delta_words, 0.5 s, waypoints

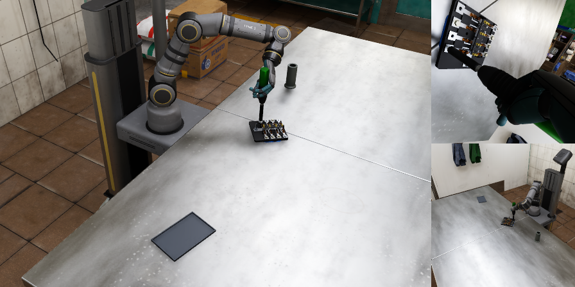R 134 808 1341, -80 52 -29, 48 28 -83, 0, tips 14 50 98, 18 56 103, 4 32 99. Base. Camera 949, 1 61 79, 100 -1 0

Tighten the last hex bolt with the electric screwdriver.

R right 1 down 3 away 1 tipleft 1 open 1t504521485i500492498m499494496 B500500500
